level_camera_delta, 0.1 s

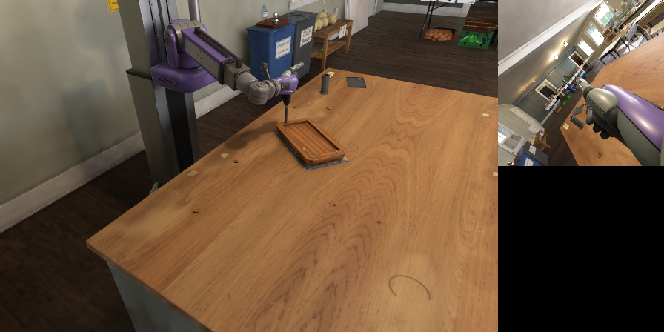R 151 469 1315, 7 5 100, 100 2 -7, 0, tips 64 96 79, 21 35 72, 5 33 74, -11 32 74, -28 43 77. Base. Camera 698, -1 58 82, 100 2 0

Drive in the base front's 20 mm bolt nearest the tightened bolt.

R501484489502503501500t500500500i500500495m500500494r500500495l500500499 B500500500
